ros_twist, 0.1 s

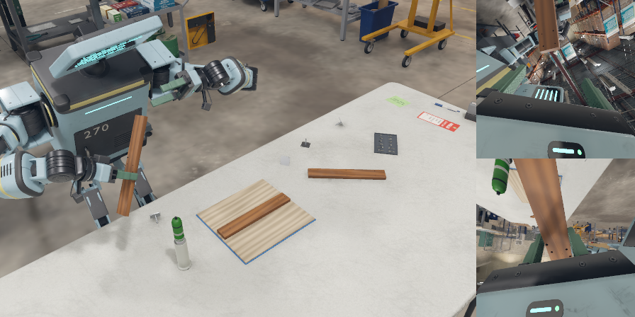R 468 -96 315, 0 82 -58, -94 -19 -27, 46. L 400 81 486, 0 -100 0, 71 0 70, 110. Base. Camera 1487 -430 1122, -65 47 -60, 61 79 -4

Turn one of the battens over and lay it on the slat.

right_twist: {linear: {x: 0.024, y: 0.140, z: 0.138}, angular: {x: 1.00, y: -0.61, z: 0.31}}
right_gripper: {position: 0.036}
left_twist: {linear: {x: -0.003, y: -0.039, z: 0.009}, angular: {x: 0.00, y: 0.00, z: 0.00}}
left_gripper: {position: 0.110}
cmd_vel: {linear: {x: 0.000, y: 0.000}, angular: {z: 0.00}}
